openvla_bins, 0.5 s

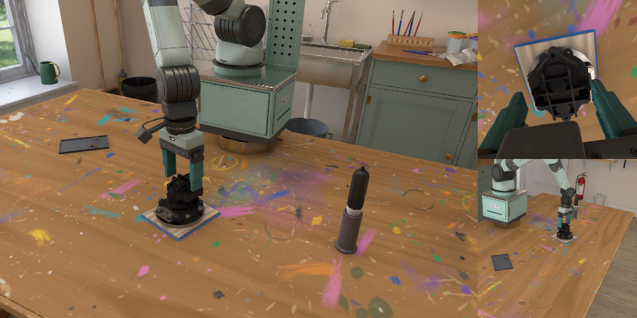R -129 43 866, -3 88 47, 76 33 -57, 79. Camera 545, 3 -88 -47

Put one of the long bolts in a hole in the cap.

78 90 146 125 162 142 58
